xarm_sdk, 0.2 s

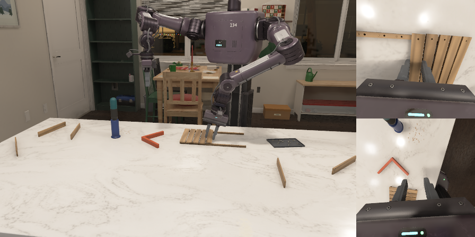R 459 -289 1021, 0 0 -100, -82 -58 0, 38. L 411 46 784, 9 -22 -97, 36 -90 24, 26. Base. Camera 1584 570 1273, -82 -49 -30, -52 86 0
right.set_servo_cartesian([458.7, -288.8, 1021.5, -179.8, 0.0, -54.8])
right.set_gripper_position(291)
left.set_servo_cartesian([410.6, 45.5, 784.4, 166.3, -0.1, 21.9])
left.set_gripper_position(198)
base.move(0.0, 0.0, 0.0)

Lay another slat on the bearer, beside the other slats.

right.set_servo_cartesian([459.0, -288.7, 1021.4, -179.9, -0.1, -54.8])
left.set_servo_cartesian([411.6, 47.1, 782.7, 166.3, 0.1, 21.9])
left.set_gripper_position(162)
base.move(0.1, -0.1, 0.0)
